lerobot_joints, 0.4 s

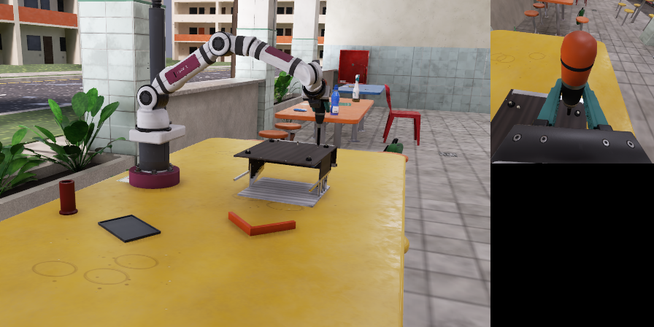R joints 2 50 62 32 97 40, 519 193 1026, 1 87 -49, 100 0 1, 34. Camera 773 -1317 1193, -31 92 -23, 94 33 3
{"j1.pos": 2.0, "j2.pos": 49.5, "j3.pos": 62.5, "j4.pos": 32.4, "j5.pos": 97.1, "j6.pos": 39.9, "grip.pos": 42}

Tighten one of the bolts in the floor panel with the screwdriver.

{"j1.pos": 2.0, "j2.pos": 49.6, "j3.pos": 62.4, "j4.pos": 32.4, "j5.pos": 97.0, "j6.pos": 40.0, "grip.pos": 2}
